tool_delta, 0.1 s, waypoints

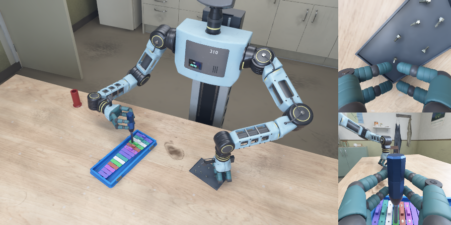R -151 835 862, 82 4 -56, -57 -1 -82, 21, tips 19 -17 128, 19 20 131, -19 21 131, -19 -17 129. L 253 977 683, 10 99 2, -13 -1 99, 6, tips 18 11 109, 19 -11 109, -19 -11 109, -19 11 109. Base. Camera 987, 2 67 74, 100 -3 0

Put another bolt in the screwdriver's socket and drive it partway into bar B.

R510500500499499501486t500522490i500461476m500462477r500534480 L502498510500500505501t500500499i500500500m500500500r500500500 B500501500
